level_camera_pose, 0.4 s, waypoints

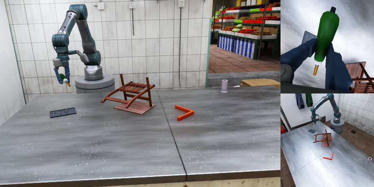R -465 364 1344, 1 100 1, 85 -1 53, 25. Base. Camera 534, -1 32 95, 100 3 0
R384591586501600501585499553025 B500500500

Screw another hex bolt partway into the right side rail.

R361596578483599503554506584000
